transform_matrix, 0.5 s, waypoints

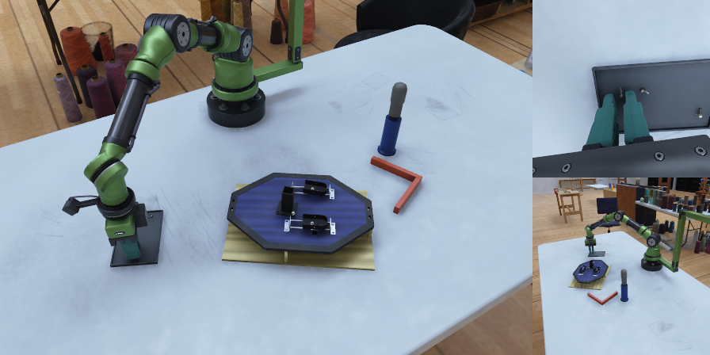R 362 -424 19, 0 0 -100, -95 31 0, 13. Camera 1015 -469 768, -64 36 -68, 49 87 -1
matrix: -0.313 -0.950 -0.001 0.362 -0.950 0.313 0.003 -0.424 -0.003 0.002 -1.000 0.019; gripper: 0.013

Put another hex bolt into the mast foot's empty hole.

matrix: -0.313 -0.950 -0.001 0.360 -0.950 0.313 0.003 -0.424 -0.003 0.002 -1.000 0.015
